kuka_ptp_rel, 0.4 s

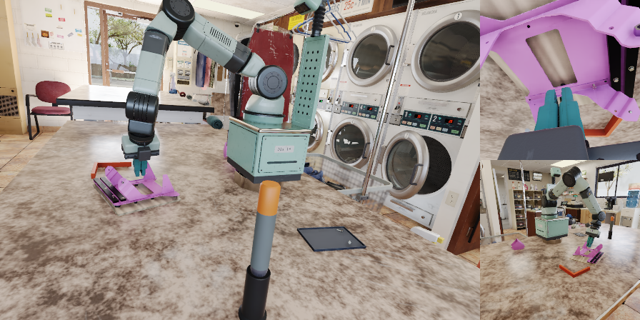R joints 10 60 36 108 -73 57 -24, 440 18 79, 1 -40 -92, 99 16 -6, 6. Camera 500 835 371, -42 -86 -28, -91 41 10

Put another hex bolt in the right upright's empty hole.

PTP_REL {A1 0.63, A2 3.52, A3 -3.87, A4 -1.21, A5 -5.10, A6 -1.51, A7 6.40}
GRIP(0.0)
